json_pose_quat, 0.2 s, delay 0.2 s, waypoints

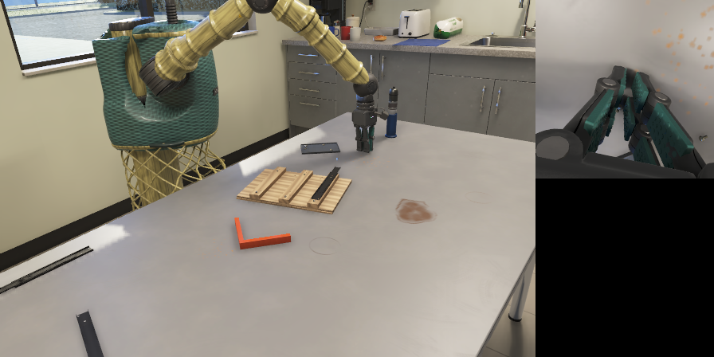R 832 -170 784, 2 -3 -100, -54 -84 1, 11. Base. Camera 831 -1717 1374, -22 88 -42, 98 21 -6
{"arm": {"position": [0.832, -0.170, 0.784], "rotation": [0.009, 0.960, -0.280, 0.015], "gripper": 0.011}, "base": [0.000, 0.000, 0.000]}

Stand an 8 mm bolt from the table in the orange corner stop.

{"arm": {"position": [0.832, -0.171, 0.780], "rotation": [0.009, 0.960, -0.279, 0.015]}, "base": [0.000, 0.000, 0.001]}
